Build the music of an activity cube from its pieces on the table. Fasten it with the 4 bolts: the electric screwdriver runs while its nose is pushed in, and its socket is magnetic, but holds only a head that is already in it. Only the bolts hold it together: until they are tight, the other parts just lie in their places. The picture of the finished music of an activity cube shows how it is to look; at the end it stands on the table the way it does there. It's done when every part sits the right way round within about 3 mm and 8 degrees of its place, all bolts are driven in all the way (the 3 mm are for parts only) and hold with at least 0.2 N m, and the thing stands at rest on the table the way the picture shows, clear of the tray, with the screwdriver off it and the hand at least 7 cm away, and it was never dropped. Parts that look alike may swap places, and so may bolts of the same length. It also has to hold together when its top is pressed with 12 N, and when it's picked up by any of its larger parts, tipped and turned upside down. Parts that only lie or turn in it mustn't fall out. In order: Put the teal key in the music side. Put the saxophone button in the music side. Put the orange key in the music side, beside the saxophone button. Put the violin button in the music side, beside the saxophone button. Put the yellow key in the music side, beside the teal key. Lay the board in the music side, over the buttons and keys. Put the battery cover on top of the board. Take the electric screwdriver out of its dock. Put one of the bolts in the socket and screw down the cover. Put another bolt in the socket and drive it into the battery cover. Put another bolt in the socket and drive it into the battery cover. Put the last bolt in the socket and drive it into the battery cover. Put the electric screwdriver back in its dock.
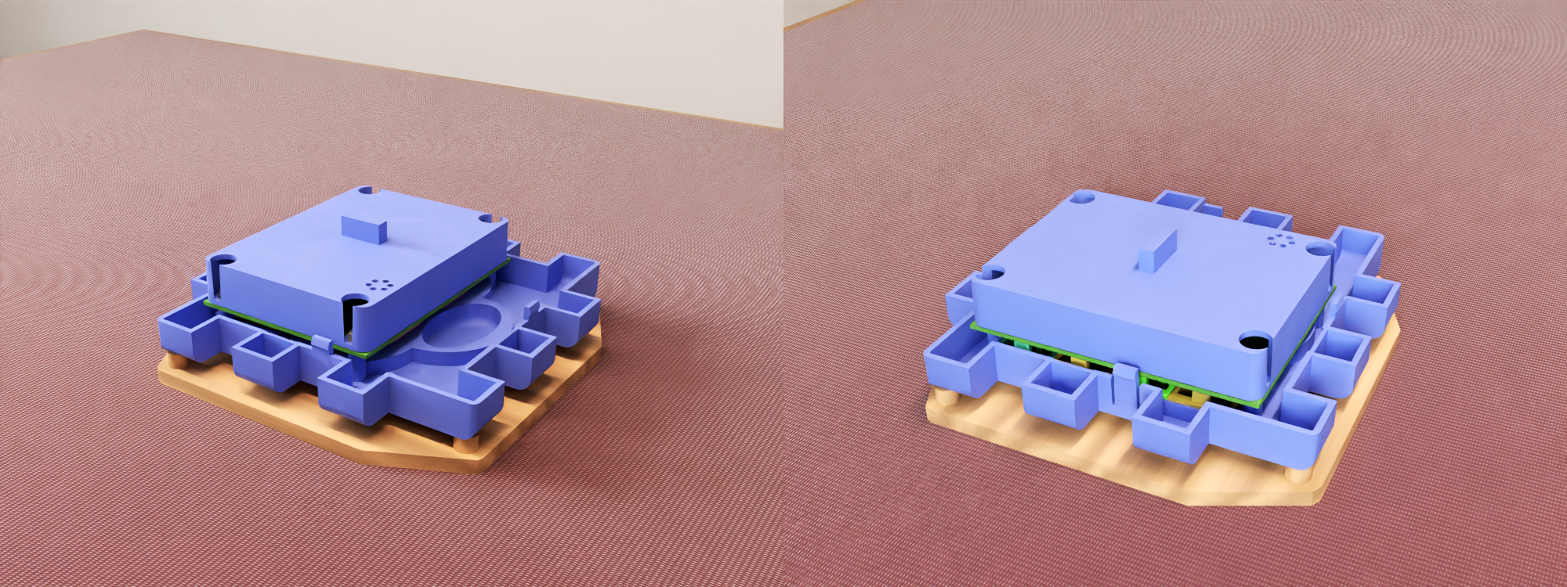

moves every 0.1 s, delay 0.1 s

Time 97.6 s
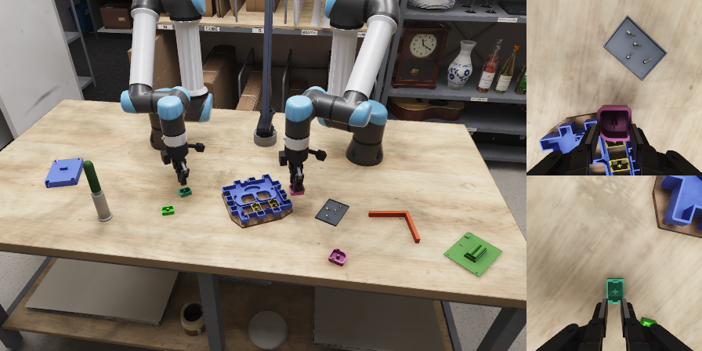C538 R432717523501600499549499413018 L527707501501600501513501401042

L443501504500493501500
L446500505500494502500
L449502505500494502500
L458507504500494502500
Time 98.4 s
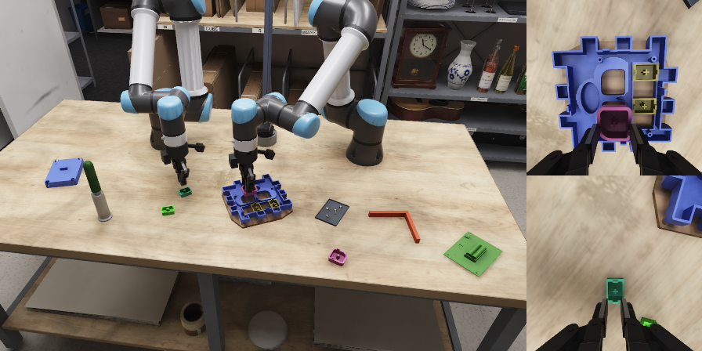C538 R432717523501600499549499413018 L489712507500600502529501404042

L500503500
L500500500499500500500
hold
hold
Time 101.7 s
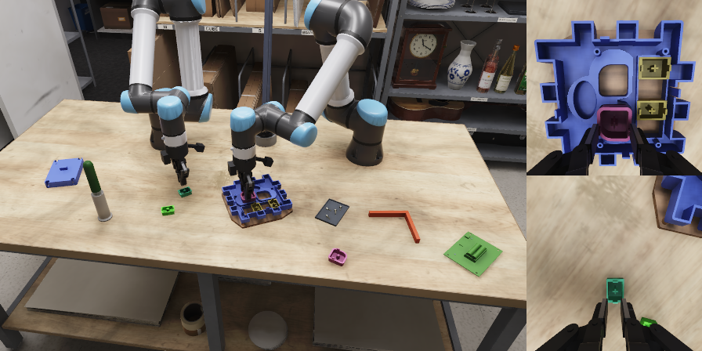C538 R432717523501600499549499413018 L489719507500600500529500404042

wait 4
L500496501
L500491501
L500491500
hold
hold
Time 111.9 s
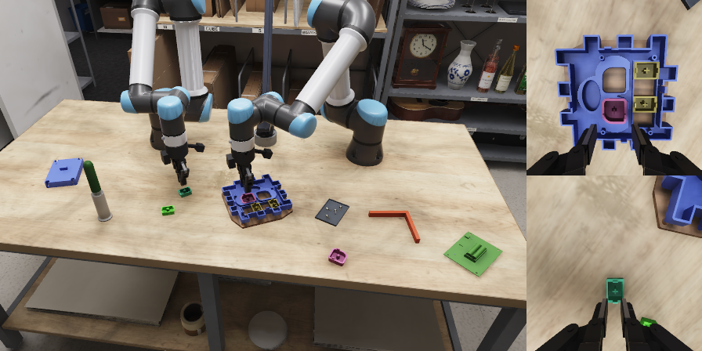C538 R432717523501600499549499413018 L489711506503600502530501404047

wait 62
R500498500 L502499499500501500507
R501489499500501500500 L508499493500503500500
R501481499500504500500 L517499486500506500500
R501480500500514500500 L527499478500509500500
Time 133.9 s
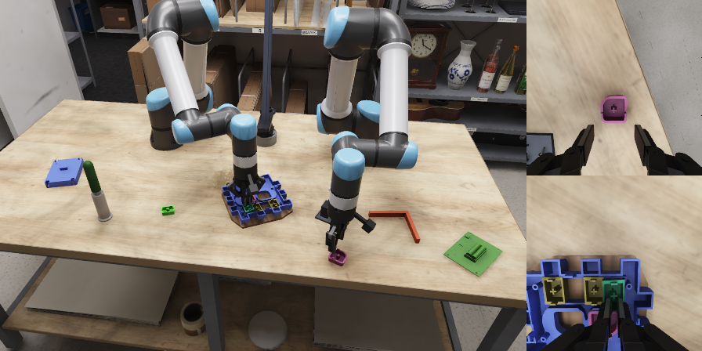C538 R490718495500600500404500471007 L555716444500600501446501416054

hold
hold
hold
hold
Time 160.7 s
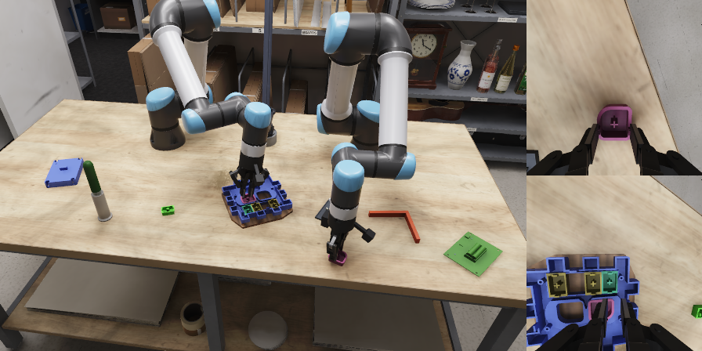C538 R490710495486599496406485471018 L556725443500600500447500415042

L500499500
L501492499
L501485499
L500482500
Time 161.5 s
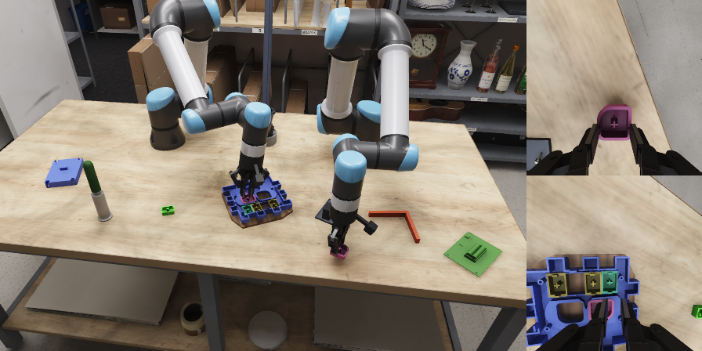C538 R490710495486599496406485471018 L556718443500600500447500415042

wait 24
R499500500 L500499500
R492500500501495500500 L500492501
R482500500502488500500 L498482503
R468499501503481499500 L490473510500497500500
R457498503504475498500 L482472518501492500500
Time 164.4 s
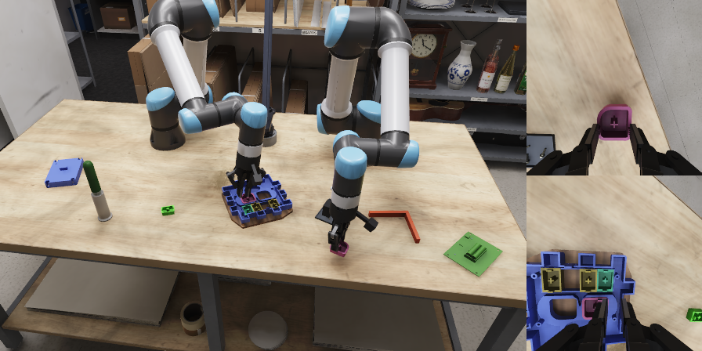C538 R486710495486599496408486462018 L556714444500600500447500415042

R449498502504470498500 L474480529500488500500
R448499501504468498500 L468493538501486500500
R448499500504467498500 L466502542501485500500
R449499501504468498500 L466503542501485500500
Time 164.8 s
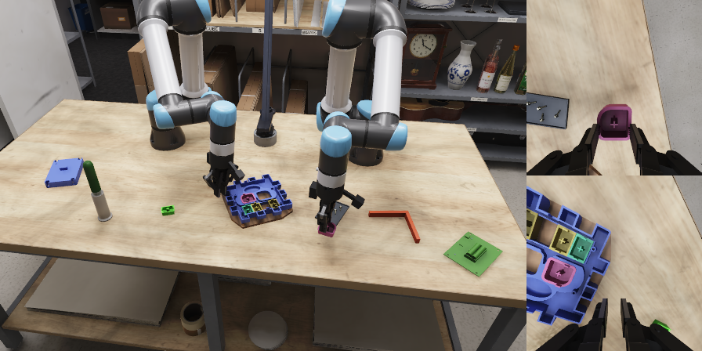C538 R465709496491600496432491427018 L546706456500600500461500408042

R449498502504468498500 L465503541500484501500
R450497502503467498500 L465502539500484501500
R449497501502467498500 L464502540501485501500
R450498501502468498500 L463501541501485501500
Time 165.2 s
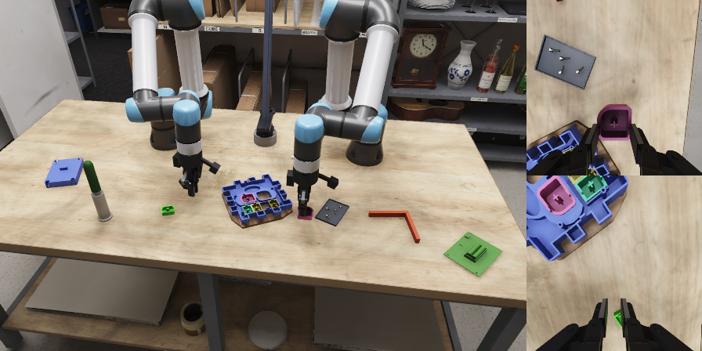C538 R443708498496600498475497403018 L531707474500600500484500401042

R456506501502472498500 L463500541500485501500
R465517501501477499500 L463499542500484501500
R480522501501487500500 L464501542501484501500
R491521501500495500500 L465503542501485501500
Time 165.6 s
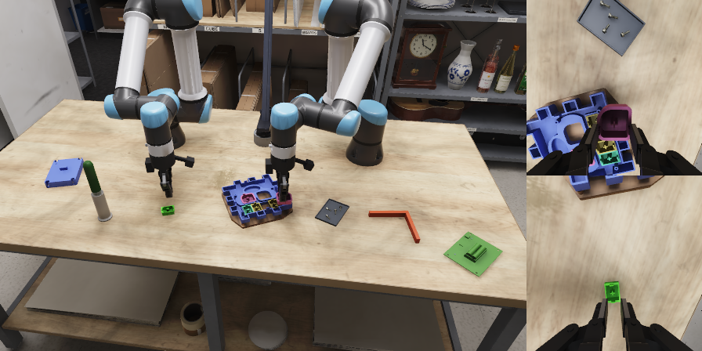C538 R424711499501600499516499401018 L516708493500600500507500400042

R498513500 L470509536501487501500
R500505500 L476513529501489501500
R501500500500500501500 L486517518501493501500
L494518507
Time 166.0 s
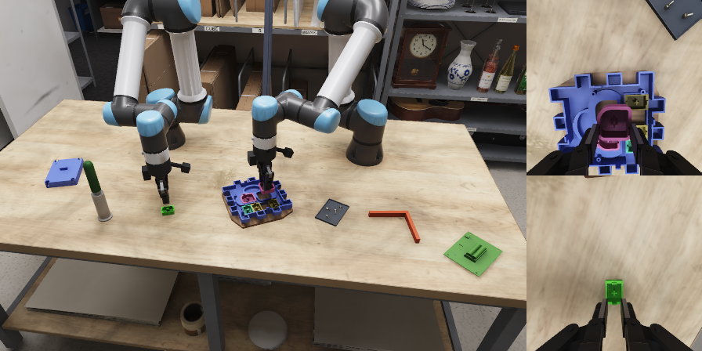C538 R422717499501600499521499402018 L504711509500600501527501404042

L499512501
L500505500500500500500
L500500499
hold
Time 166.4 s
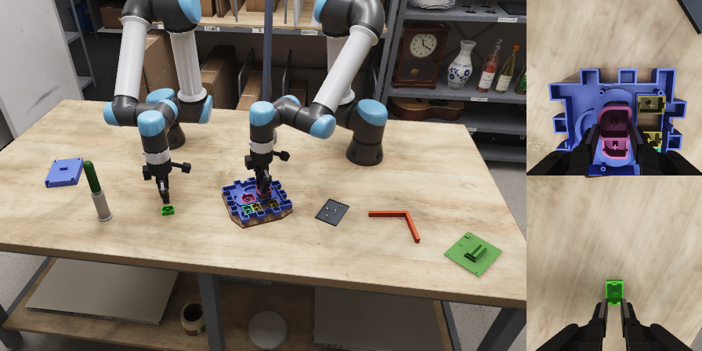C538 R422717499500600499521499402018 L502716511499600501530502405042

hold
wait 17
L500501500
L500503500
L500504501499499500500
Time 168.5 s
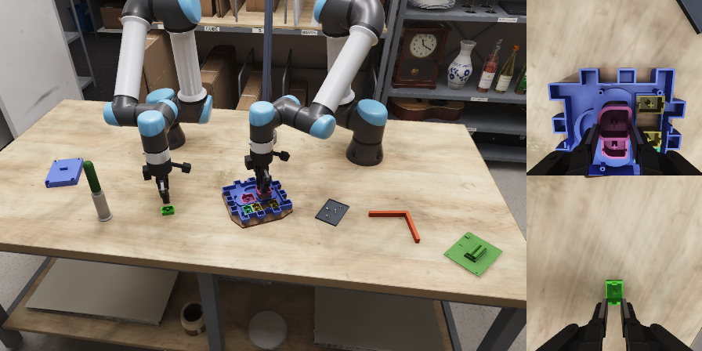C538 R422717499500600499521499402018 L502716511499600501530501405042

L500505501
L500506500
L501506500
L501505500
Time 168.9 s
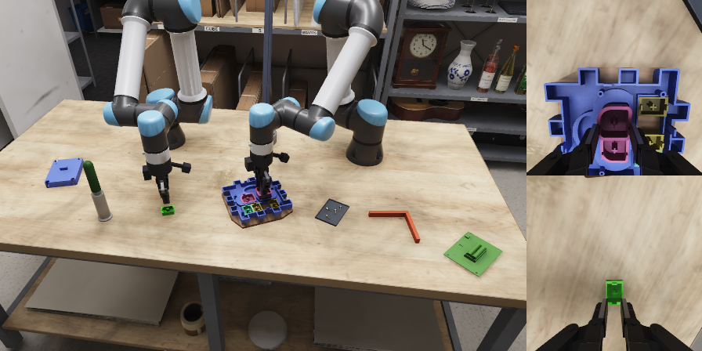C538 R422717499500600499521499402018 L502718511499600500530501405042

L500505501
L500506500
L500506500
L499506500500500500500
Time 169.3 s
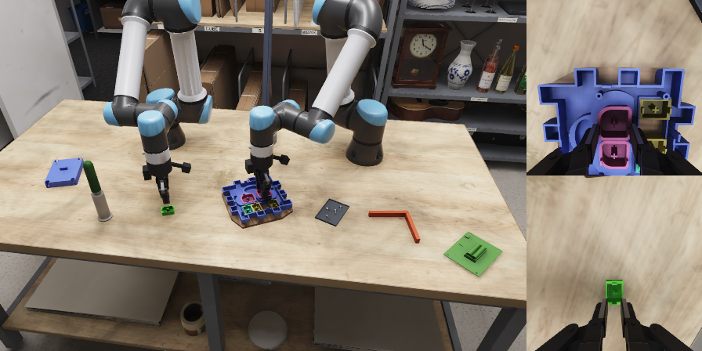C538 R422717499500600499521499402018 L502721511499600500530500405042

L499505500
L500504500
L500500500
hold
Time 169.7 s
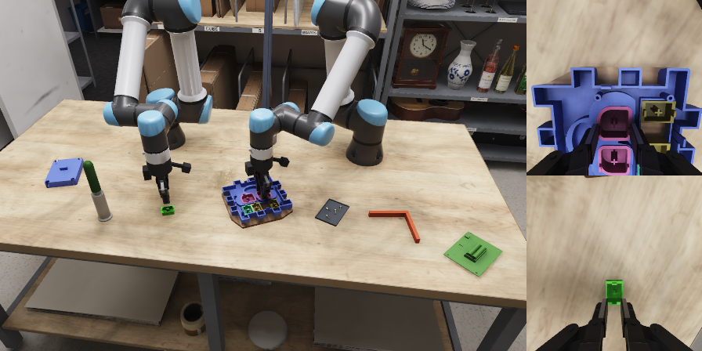C538 R422717499500600499521499402018 L502722511500600500530500405042

hold
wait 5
L500500500500500500514
L500500500500500500505
hold
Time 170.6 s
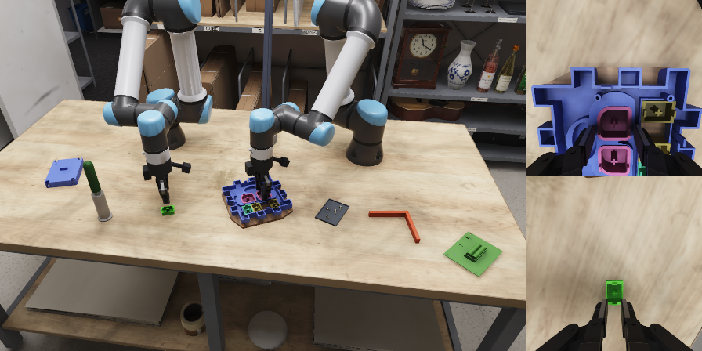C538 R422717499500600499521499402018 L502722511500600500530500405057

hold
L499498500
L499492500
L500486500
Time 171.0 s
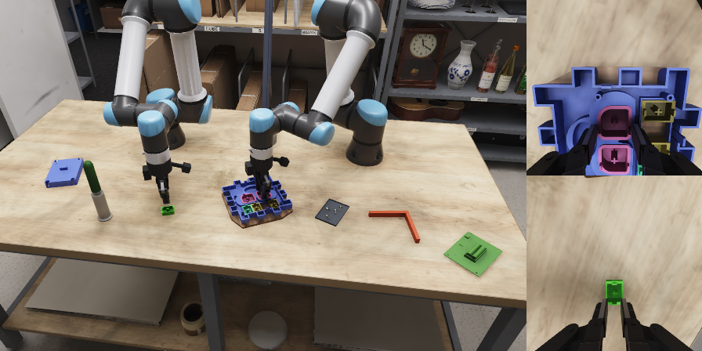C538 R422717499500600499521499402018 L502722511500600500530500405047

L500480499
L500478499
L500479500
L500484500
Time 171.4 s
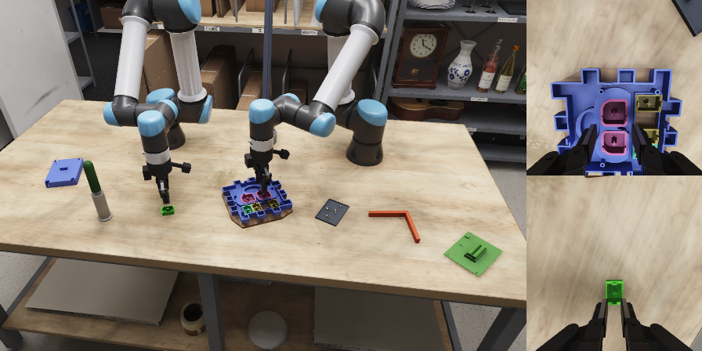C538 R422717499500600499521499402018 L502713511499600500530500405047

L500492500
hold
hold
hold
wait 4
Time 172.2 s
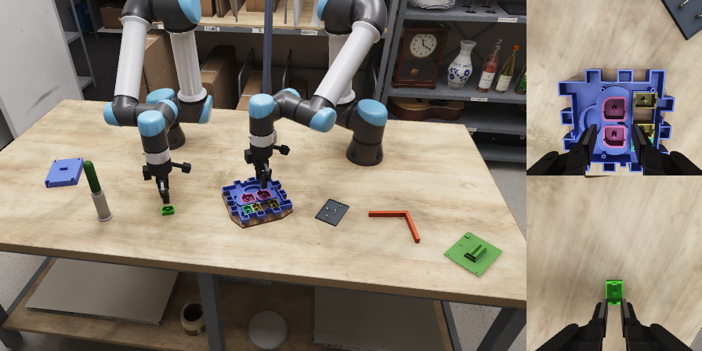C538 R422717499500600499521499402018 L502710511500600500530500405047

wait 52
R497503499
R493508498
R492512497501500500500
R494513498
R496513499
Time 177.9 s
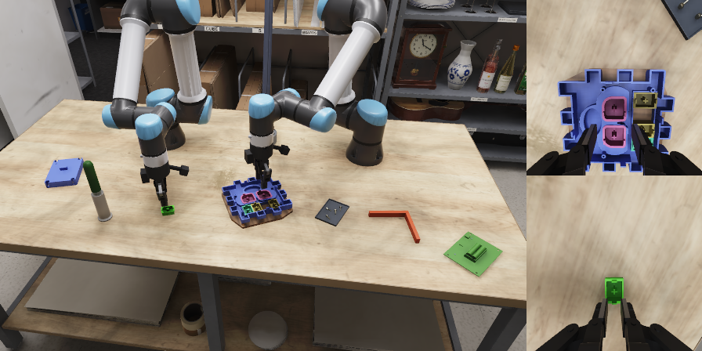C538 R420720498500600500521500402018 L502710511500600500530500405047

R498512500
R500509501
hold
hold
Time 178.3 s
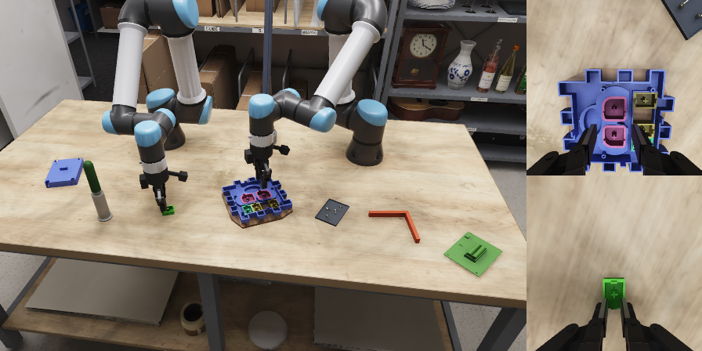C538 R419725498500600500521500402018 L502710511500600500530500405047

hold
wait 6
R500500500500500500483
hold
hold
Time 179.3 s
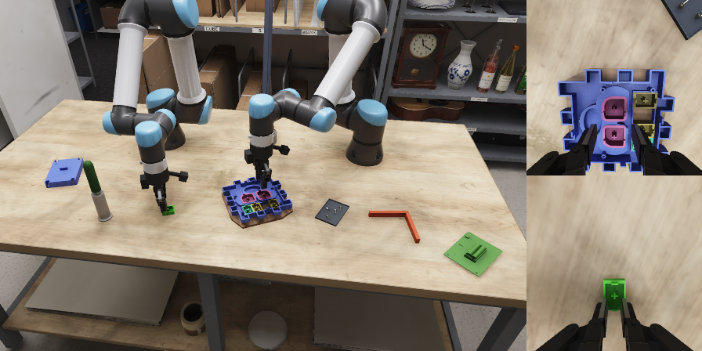C538 R419725498500600500521500402016 L502710511500600500530500405047

hold
hold
R500493500
R499485500
R500480500
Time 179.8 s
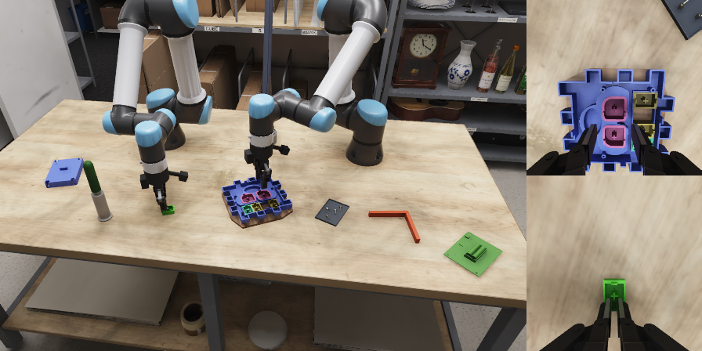C538 R419724498500600500521500402007 L502710511500600500530500405047

R501482500
R501488499
hold
hold
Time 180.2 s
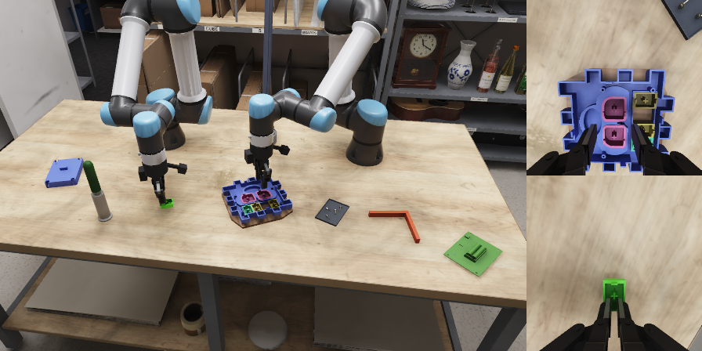C538 R419717498500600500521499402007 L502710511500600500530500405047

hold
hold
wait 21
R500498500 L502500499500500500505
R500491500 L509501497
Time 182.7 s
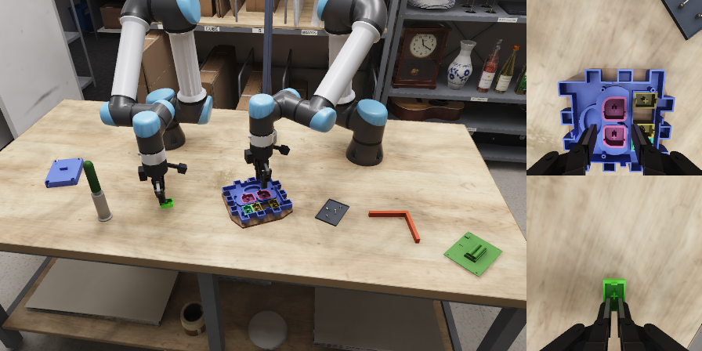C538 R419717498500600500521500402007 L502710511500600500530500405047

R502483500500501500500 L518501493500499500500
R514476500500507500500 L531500488500498500500
R529475501500514500500 L541499484500497500500
R542485503500520500500 L547500483500497499500
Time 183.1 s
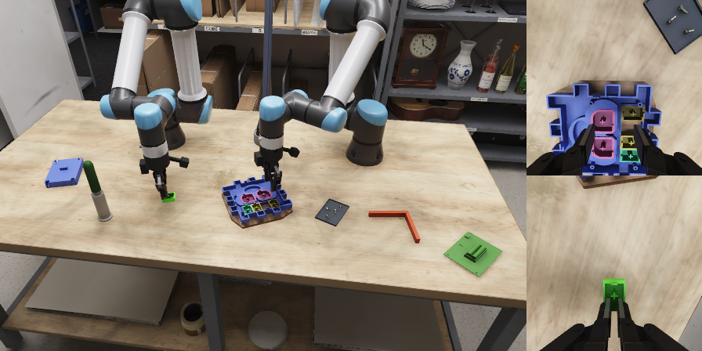C538 R423709498500600499513499401007 L512710507499600500532501405052

R549498504501524499500 L549501484500497499500
R553503502501526499500 L550500482500497499500
R555503500500527499500 L551499480500497499500
R554502501500527499500 L551499479500497499500
